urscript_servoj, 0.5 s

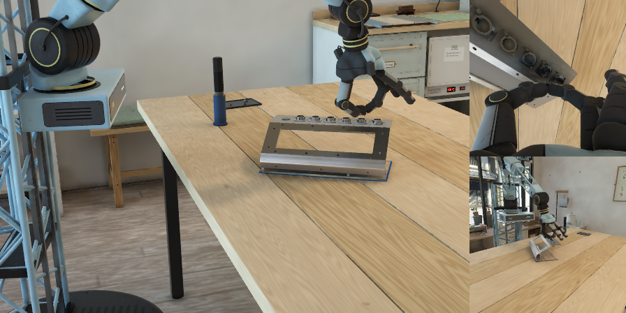R joints 28 42 33 99 -19 34 -6, 801 5 142, 20 18 -96, 93 28 24, 0, tips 0 -12 158, 30 110 168, 0 9 160, -30 111 167. Torso joints 464. Camera 408 -1680 579, 3 95 -31, 100 -4 -3
servoj([0.4801, 0.7335, 0.5804, 1.7306, -0.3398, 0.5879, -0.0990])
rq_move(255)
set_thumb([0.000, -0.012, 0.158])
set_index([0.030, 0.110, 0.168])
set_middle([0.000, 0.009, 0.160])
set_ring([-0.030, 0.111, 0.167])
set_torso([0.464])

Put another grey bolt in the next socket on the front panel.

servoj([0.4803, 0.7421, 0.5721, 1.7289, -0.3459, 0.5779, -0.1020])
set_thumb([0.000, -0.010, 0.157])
set_index([0.030, 0.111, 0.168])
set_middle([0.000, 0.007, 0.159])
set_ring([-0.030, 0.111, 0.168])
